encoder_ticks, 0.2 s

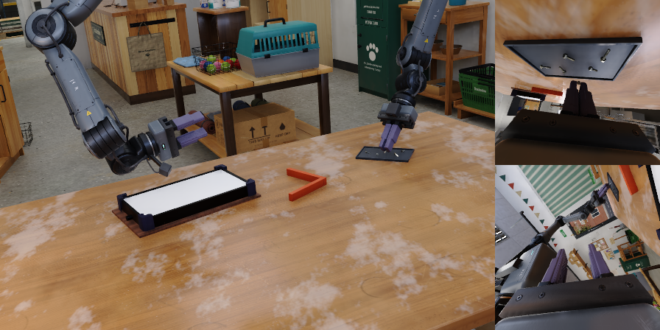R joints 20 54 -80 80 -60 73 -95, 165 -186 192, -27 95 17, -39 6 -92, 42. L joints -21 69 -77 94 33 17 30, 86 328 38, 46 -55 -70, 76 64 0, 6. Torso joints 577. Base. Camera 1551 -229 583, -93 10 -35, 14 98 -10
2277,2659,1143,2956,1370,2881,972,42,1806,2837,1168,3117,2429,2237,2390,6,577,0,0,2048

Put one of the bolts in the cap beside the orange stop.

2276,2660,1145,2957,1371,2881,973,42,1801,2887,1164,3235,2423,2153,2333,5,577,0,0,2048
